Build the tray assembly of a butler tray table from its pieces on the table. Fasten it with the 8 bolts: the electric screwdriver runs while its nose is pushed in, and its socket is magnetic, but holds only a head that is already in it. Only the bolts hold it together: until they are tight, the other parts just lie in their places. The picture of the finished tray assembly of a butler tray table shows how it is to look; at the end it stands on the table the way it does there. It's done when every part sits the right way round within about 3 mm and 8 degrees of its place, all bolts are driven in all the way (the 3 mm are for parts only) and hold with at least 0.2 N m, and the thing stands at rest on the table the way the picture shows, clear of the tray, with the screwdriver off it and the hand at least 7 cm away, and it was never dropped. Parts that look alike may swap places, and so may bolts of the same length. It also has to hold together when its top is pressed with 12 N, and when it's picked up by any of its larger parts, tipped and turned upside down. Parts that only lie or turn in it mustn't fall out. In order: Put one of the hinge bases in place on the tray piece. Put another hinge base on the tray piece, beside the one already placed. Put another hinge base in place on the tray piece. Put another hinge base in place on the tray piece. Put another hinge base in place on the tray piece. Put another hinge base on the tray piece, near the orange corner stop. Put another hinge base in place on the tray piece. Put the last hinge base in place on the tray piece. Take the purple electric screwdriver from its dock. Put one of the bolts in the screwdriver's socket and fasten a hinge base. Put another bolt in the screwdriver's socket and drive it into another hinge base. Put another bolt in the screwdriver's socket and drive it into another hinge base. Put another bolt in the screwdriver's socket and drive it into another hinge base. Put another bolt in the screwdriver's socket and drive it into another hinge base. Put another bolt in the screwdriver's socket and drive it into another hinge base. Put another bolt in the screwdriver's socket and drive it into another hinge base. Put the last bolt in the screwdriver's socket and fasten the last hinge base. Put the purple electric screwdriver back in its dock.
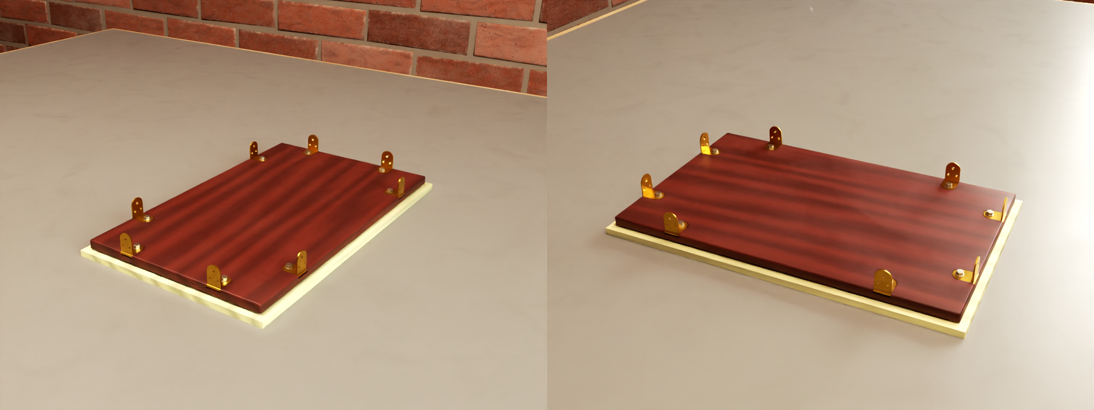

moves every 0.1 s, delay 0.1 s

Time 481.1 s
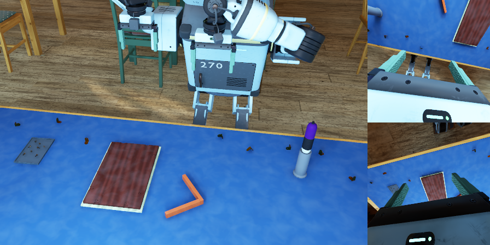C536 R461633543500600500598500483110e419585608 L524633502500600500401500517110e594610501

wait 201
R500501500 L500501500
hold
Re499493499 Le502496499
Re498488499
Re498486499 L500501500
R500502500e498487498 Le504494499
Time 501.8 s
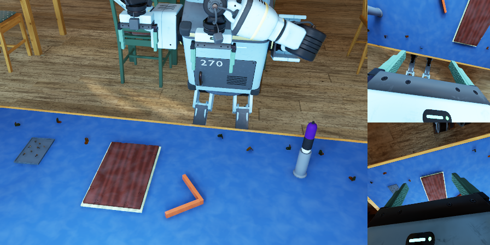C536 R461633543500600500598500483110e419582608 L524633502500600500402500517110e594608501

Re498484498 Le504491500
R500501500e498482498 Le504489500
Re498480498 L500501499e504489501
Re499480497 Le504489502
Re499479497 Le504488503
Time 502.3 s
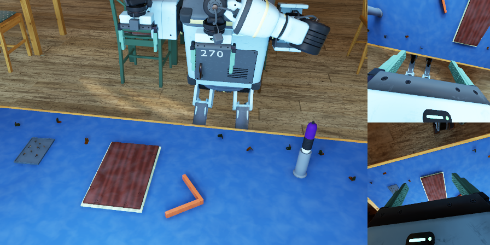C536 R461633543500600500598500483110e417573607 L524633502500600500401500517110e597603501

R500500500e500480497 Le504489503
Re501481497 Le503488504
R500499500e501484497 L500500500
Re501486498 L500498500
hold
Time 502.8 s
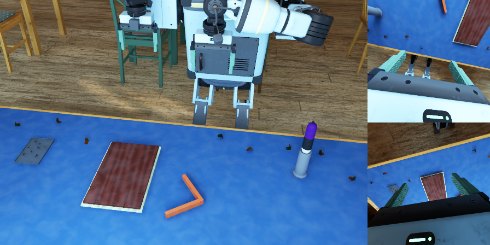C536 R461633543500600500598500483110e418563605 L523633502500600500402500517110e598597502

R500499500e501494500 L500499500
hold
R500498500
hold
hold
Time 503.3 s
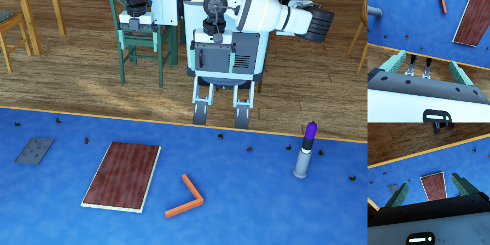C536 R461633543500600500598500483110e418560605 L523633502500600500402500517110e599595503

hold
hold
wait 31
R499500500
R497500500
R493501500499501499500
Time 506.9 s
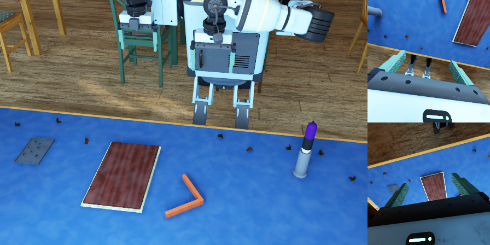C536 R461633543500600500598500483110e418560605 L523633502500600500401500517110e599595503

R489502499498502499500
R485503499498503499500
R482505499498504498500
R479507500498504498500
R478510500498503497500e487523515
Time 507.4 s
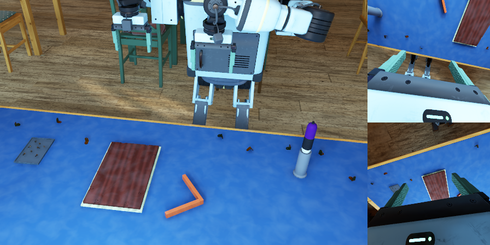C536 R454634543503600497598497479110e413566610 L523633502500600500402500517110e599595503

R477513500498503497500
R478517500498503497500
R480521500498502496500e485540511
R484525499499501496500e485545507
R488529498500499496500e487546502 L500500500
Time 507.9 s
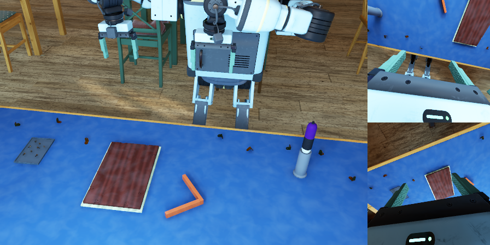C536 R442642543509599493596489474110e406583617 L524633502500600500402500517110e599595503

R494532495500497496500e489547497
R500534492500496496500e492547492
R506536491501494496500
R512536488501492497500e497547480
R517532486500490499500e500543475 Le501494502
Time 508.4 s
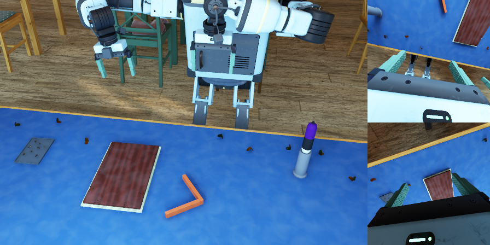C536 R440660540518598494596481480110e401609614 L524634502500600500401500517110e599596503

R526530481499486499500e503544466
R527524479499486501500e507534464
R529531484502486502500e509533463
R529523482500485503500e511526462
R529519483499485504500e512520462 Le499504499
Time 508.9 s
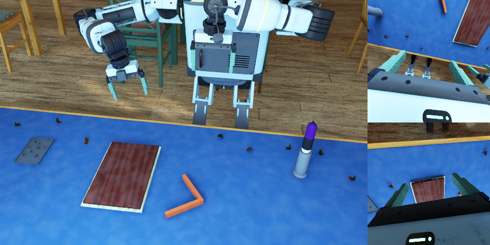C536 R452676531519598500598481501110e403629597 L524633501500600500401500517110e599594503

R528516484499486505500e513515463
R526512485499486506500e513511465
R523509486498487506500e513507468
R520508489498488506500
R517505490498490505500e512502476
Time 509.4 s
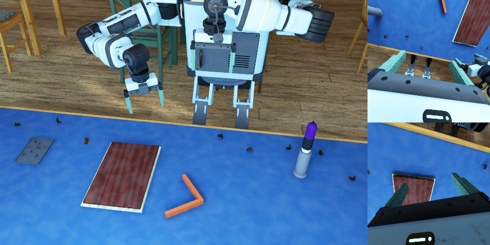C536 R467685523509600502596491528110e410637578 L524633501500600500402500517110e599595503

R514504492499492505500
R511502493499494504500e508499484
R508502496499495503500
hold
R501500499
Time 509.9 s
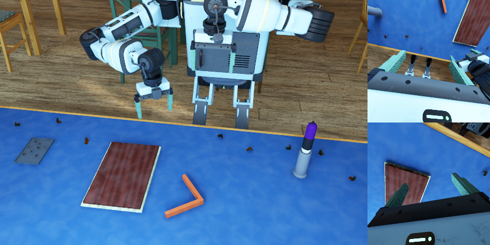C536 R474687518500600500591500542110e415638568 L524633502500600500402500517110e599595503

hold
hold
hold
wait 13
L500502500500501500500
L501506501500504500500
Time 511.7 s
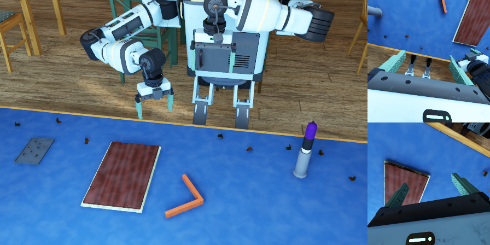C536 R474687518500600500591500542110e415638568 L524633502500600500402500517110e599595503

L503511501500508499500
L504516501500513499500
L505522502500518499500
L506526504500521498500e504521497
L507530505499524498500
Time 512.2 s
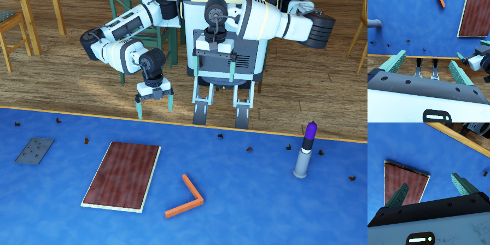C536 R474687518500600500591500542110e415638568 L526641502502600500408502540110e600599502

L508533507500528499500e507526498
L509535509501531499500
L510536512501533498500e507530499
L510537514500534498500
L510537516501534499500e509532502
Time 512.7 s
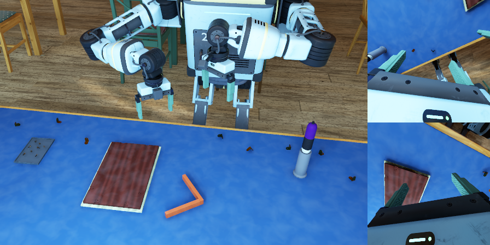C536 R474687518500600500591500542110e415638568 L530660507504600498444504582110e604613501

R500499500 L509533518501534500500e509531504
L509532520502533500500e509530505
L509530520502532501500e509528505
L508526519501530501500e509525505
L507522519501527501500e507522506
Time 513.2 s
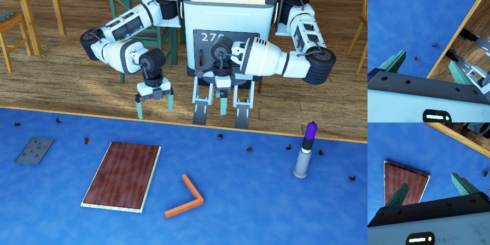C536 R474687518500600500591500542110e415638568 L535678517503600499502501600110e609630503

L506517517501523501500e506519506
L505515515501519501500
L504512512501515501500e504513504
L502507509501511501500
L502504505501506500500
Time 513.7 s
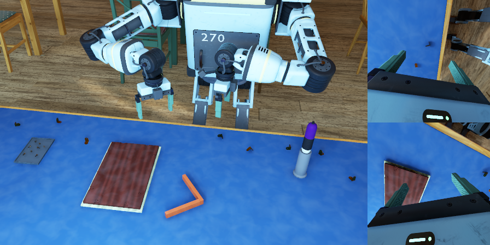C536 R474687518500600500591500542110e415638568 L538686525500600500539500592110e612639506

L501501502500502500500
hold
hold
hold
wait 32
L500498500
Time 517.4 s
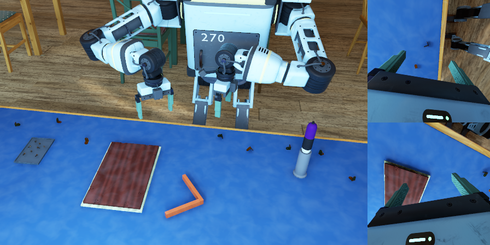C536 R474687518500600500591500542110e415638568 L538686526500600500542500591110e612640506

L500494500
L499493500500504500500
L499497500500510500500
L499508500500520500460
L498522500500531500460
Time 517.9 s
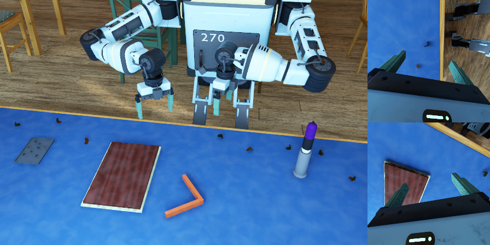C536 R474687518500600500591500542110e415638568 L538685526500600500551500586110e612639506

L497534501500540500460
L497541502500545500460
L497542502500543500460
L498537501500534500467
L499527501500523501500
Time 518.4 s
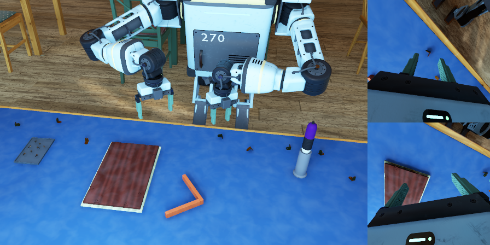C536 R474687518500600500591500542110e415638568 L537704527501600500596499529043e611643507

L499516500500512501500
L500509500500505500500
hold
hold
hold
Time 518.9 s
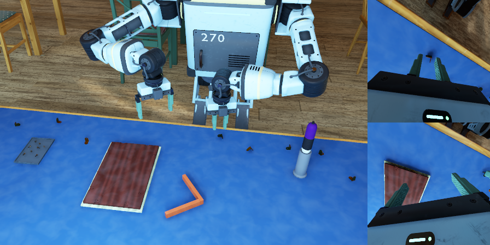C536 R474687518500600500591500542110e415638568 L536711527500600500599500512031e610645508

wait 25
L500501499
L500503499
L501507500
L502511500
L502514499
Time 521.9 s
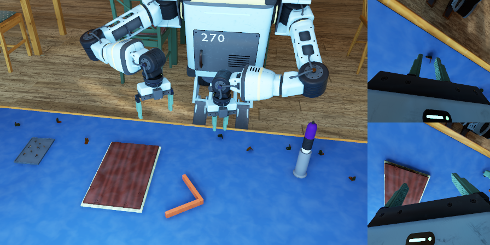C536 R474687518500600500591500542110e415638568 L537713527500600500599500513031e610646509

L501514499
L501513500
L500509500
L500505499
hold
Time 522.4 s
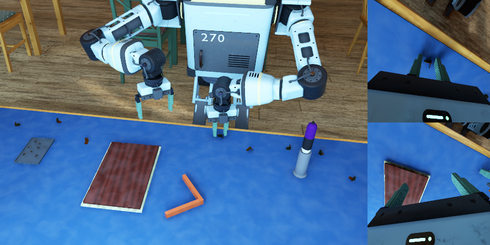C536 R474687518500600500591500542110e415638568 L537719527500600500599500513031e611649510

hold
L500500500500501500469
hold
hold
hold
hold
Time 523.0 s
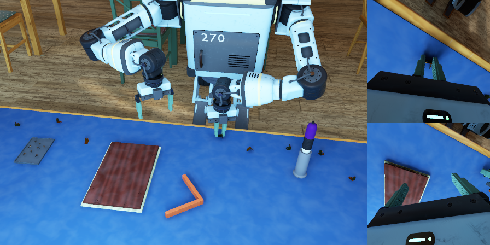C536 R474687518500600500591500542110e415638568 L537719526500600500599500512018e611649510

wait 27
L499496500
L499492500500499501500
L499486500500496501500
L500481500500492501500
L497481499501482503500
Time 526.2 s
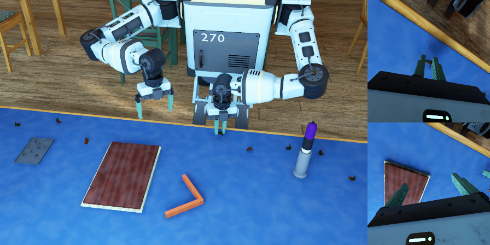C536 R474687518500600500591500542110e415638568 L537715526499600500599501516018e611648510

L495484499502471505500
L494489499504461506500e510508505
L492492499506455507500
L492494499507453507500
L492494499508452507500
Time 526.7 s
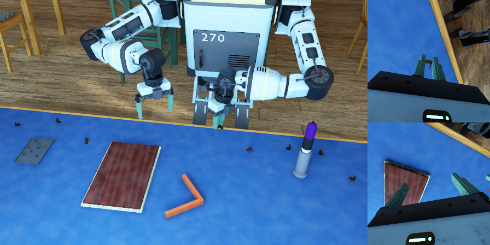C536 R474687518500600500591500542110e415638568 L534708526488599503568506573018e616650511

L492493499510452507500
L492493498511453506500
L492493498513453506500
L491493498514453506500
R502499500500498499500 L491492499516454506500e504516514
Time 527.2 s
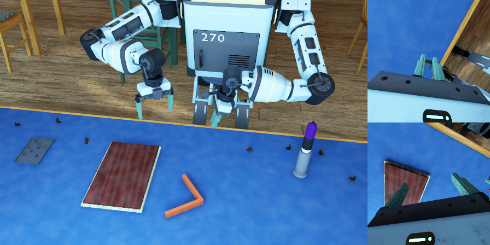C536 R474687518500600500591500542110e415638568 L529704525472596505486490598018e620660518

R505498501499495496460 L492492499517455505500
R511496501497490492460 L492493498518455505500
R516494502496484488460 L492493498520455505500
R522493504494479484460 L491492498522456505500
R526493504491476481460 L491492498523457504500
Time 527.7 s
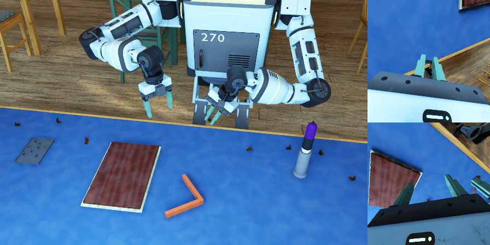C536 R480684519514599497580490559073e414638570 L525700524458590508422459547018e622670527

R528492504489475480460 L492493499524457504500
R528491504487475480462 L492492499525458504500e496516521
R528491505485476480500 L492492498527459504500
R526490505484478481500 L492492498528460503500
R525493504484481483500 L492493499529461503500
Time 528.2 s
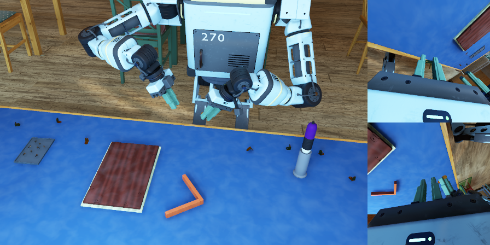C536 R495680521552585490540486590014e410640579 L520695523444582511423453458018e619679538

R524496502485484486500e500506507 L492492498530462503500
R522502501489488490500 L492493499530464503500
R519507500493493494500 L492493499529468502500
R514509499497497497500 L494495499523475502500
R509508499 L497497499515484501500
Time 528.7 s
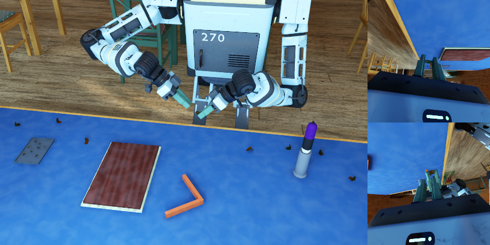C536 R506680522569571488517500598014e411644582 L516691523432573513472490405018e611687551

R505505499 L499498500508492501500
L499499500503497500500
hold
hold
hold
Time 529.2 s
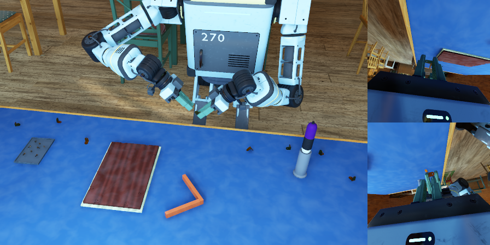C536 R508682522570571488517500598014e413646580 L515691522431571513483500402018e609689555

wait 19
R501501500
R502503499500500499500
R505507499500501498500
R507510499500501498500
R508510499
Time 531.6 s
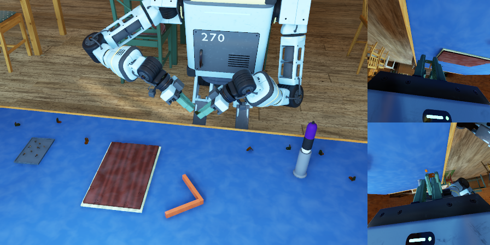C536 R509684521571570487518500598014e413647580 L515691522431571513483500402018e609689555

R508510499500500499500
R506508499
R504504499
R502502499
R501501500
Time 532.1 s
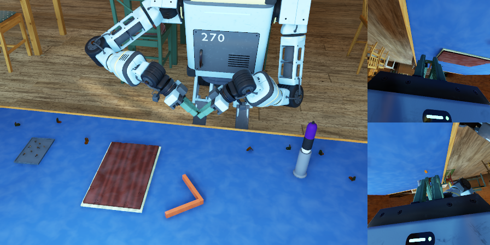C536 R513688521572569487518500598014e416651579 L515691522431571513483500402018e609689555

hold
hold
R500500500500500500487
hold
hold
hold
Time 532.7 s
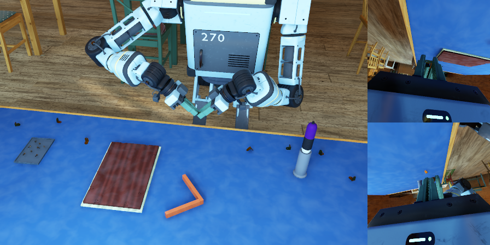C536 R513688521572569487518500598001e416651579 L515691522431571513483500402018e609689555

hold
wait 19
L500500500500500500515
L500500500500500500513
hold
hold
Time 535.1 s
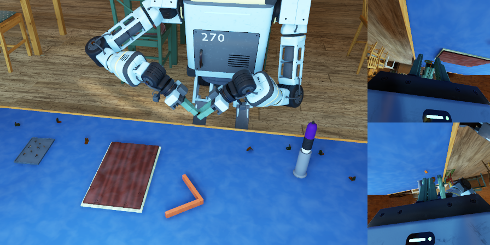C536 R513688521572569487518500598000e416651579 L515691522431571512483500402031e609689555

R499499500 L501499500
R497497500500501500500 L503497499
R493495501502502500500 L507494498499500500500
R486495501507507501500 L512491498498502499500
R478496500513513503500 L517490496496505498495e513495488
R472502498521521504500 L522495493490510496500
